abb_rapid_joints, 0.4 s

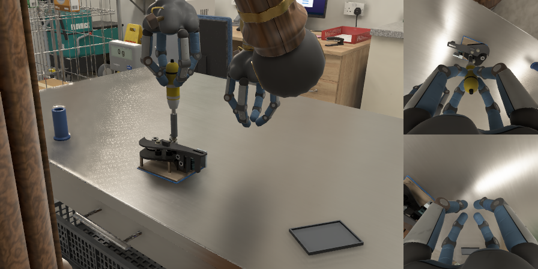R joints 52 29 -62 88 26 -101 121, 665 -345 108, -1 0 -100, -34 -94 0, 28, tips 0 -24 179, 23 0 179, 0 23 179, -24 0 179. L joints 5 51 -76 92 50 -102 24, 563 -161 232, 0 -1 -100, -60 80 -1, 24, tips 0 21 178, 21 -3 178, -4 -22 178, -23 3 178. Torso joints 511. Base. Camera -404 -375 488, 92 14 -37, 15 -99 1
T_ROB_R: MoveAbsJ [52.3,29.5,-61.5,87.6,26.2,-101.4,121.0], vmax, fine, tool0;
T_ROB_R: g_MoveTo 27.6;
T_ROB_R: Set_thumb [0.0,-23.7,179.2];
T_ROB_R: Set_index [23.1,-0.3,178.8];
T_ROB_R: Set_middle [0.1,23.5,178.5];
T_ROB_R: Set_ring [-23.9,-0.2,178.6];
T_ROB_L: MoveAbsJ [5.4,50.7,-75.8,92.4,49.9,-101.9,24.0], vmax, fine, tool0;
T_ROB_L: g_MoveTo 24.2;
T_ROB_L: Set_thumb [0.0,21.4,177.8];
T_ROB_L: Set_index [20.8,-3.2,177.5];
T_ROB_L: Set_middle [-4.2,-22.4,177.6];
T_ROB_L: Set_ring [-23.0,2.8,178.1];
Set_torso [510.9];
Set_base [0.0,0.0,0.0];

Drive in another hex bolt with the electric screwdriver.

T_ROB_R: g_MoveTo 27.4;
T_ROB_R: Set_thumb [0.0,-24.0,178.9];
T_ROB_R: Set_index [23.8,-0.2,178.7];
T_ROB_R: Set_middle [0.1,23.4,178.7];
T_ROB_R: Set_ring [-24.1,-0.1,178.4];
T_ROB_L: MoveAbsJ [5.4,50.5,-76.0,92.1,49.6,-101.6,23.9], vmax, fine, tool0;
T_ROB_L: g_MoveTo 9.0;
T_ROB_L: Set_thumb [0.0,-1.0,164.4];
T_ROB_L: Set_index [-10.2,-1.2,156.5];
T_ROB_L: Set_middle [-1.2,8.6,158.6];
T_ROB_L: Set_ring [10.3,0.1,157.2];
